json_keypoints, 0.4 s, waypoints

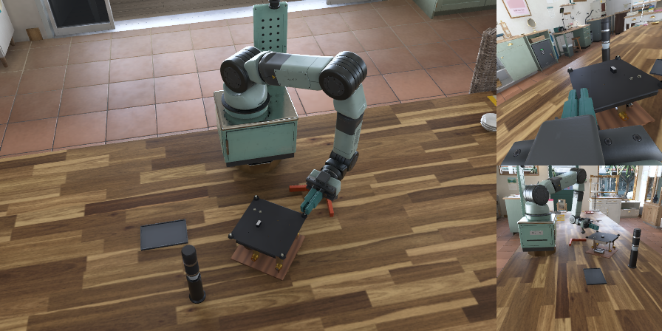R 400 77 141, 67 -72 -16, -73 -68 0, 6. Camera 1272 -223 1213, -71 11 -70, 18 98 -3
{"arm": {"points": [318.7, 163.5, 159.6, 409.1, 85.8, 140.9, 389.9, 67.9, 140.9]}}

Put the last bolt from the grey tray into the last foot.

{"arm": {"points": [318.7, 163.5, 157.4, 406.9, 83.7, 138.4, 392.1, 69.9, 138.4]}}
